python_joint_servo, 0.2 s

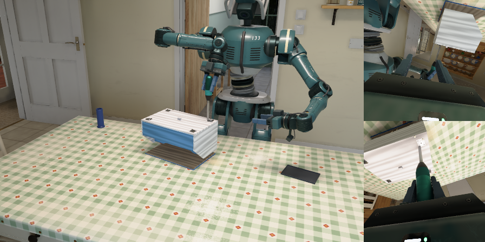R joints 102 30 -95 116 -105 93 -76, 453 -99 349, 42 -14 -90, 31 95 -1, 34. L joints 44 35 -48 62 -48 97 81, 447 143 228, -41 -90 -17, 91 -41 0, 60. Torso joints 479. Base. Camera 1869 270 757, -88 -31 -36, -33 94 0
right.servo_j([1.777, 0.521, -1.653, 2.027, -1.839, 1.631, -1.331])
right.gripper.move(0.034)
left.servo_j([0.773, 0.613, -0.841, 1.084, -0.836, 1.695, 1.413])
left.gripper.move(0.060)
torso.move(0.479)
base.move(0.000, 0.000, 0.000)

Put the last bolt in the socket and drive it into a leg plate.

right.servo_j([1.778, 0.523, -1.651, 2.028, -1.838, 1.632, -1.331])
right.gripper.move(0.001)
left.servo_j([0.773, 0.613, -0.841, 1.085, -0.835, 1.695, 1.414])
